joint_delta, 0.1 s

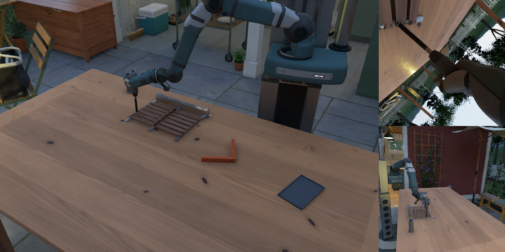R joints 78 67 91 -60 -91, 178 -715 170, -42 -90 -10, 91 -42 -9, 0, tips 35 63 103, 20 37 68, 5 35 70. Torso joints 711. Base. Camera 1469 41 880, -79 -28 -55, -32 95 -1

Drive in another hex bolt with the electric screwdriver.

R500500501502502500t500502499i501509491m500508485
